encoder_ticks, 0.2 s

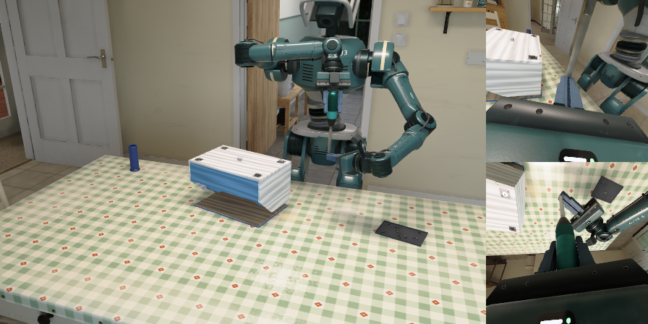R joints 101 6 -84 102 -104 90 -101, 427 82 390, 42 13 -90, -28 96 0, 34. L joints 50 30 -59 62 -45 98 -100, 425 89 221, -56 -81 -17, -82 57 1, 2. Torso joints 471. Base. Camera 1869 270 757, -88 -31 -36, -33 94 0
3192,2121,1096,3207,869,3074,898,34,2616,2386,1375,2749,1535,3162,907,2,471,0,0,2048

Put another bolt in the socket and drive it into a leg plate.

3193,2120,1097,3206,871,3076,897,1,2615,2386,1375,2749,1535,3162,907,4,471,0,0,2048
